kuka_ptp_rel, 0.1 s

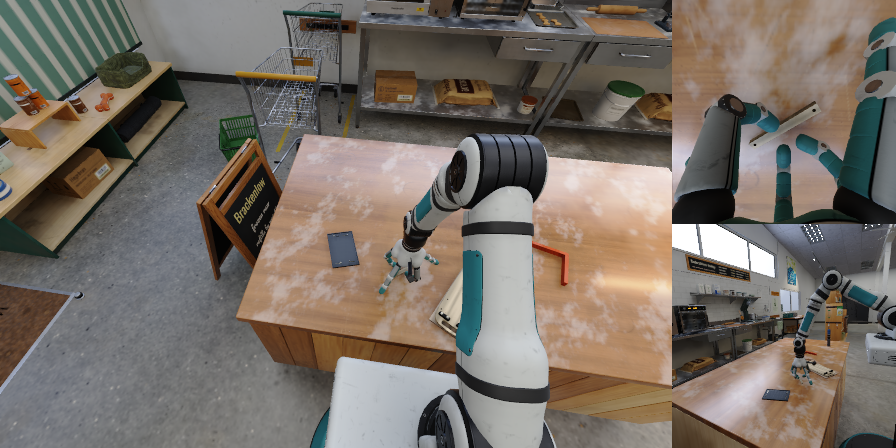R joints -5 49 108 0 23 -32, 545 47 20, 0 0 -100, 80 60 0, 28, tips 0 -22 133, 112 -36 130, 13 18 133, -13 18 132, -111 -36 131. Torso joints 720. Base. Camera 17 199 900, 61 9 -78, 15 -99 0

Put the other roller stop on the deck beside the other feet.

PTP_REL {A1 0.00, A2 0.68, A3 -0.37, A4 -0.01, A5 -0.31, A6 0.01}
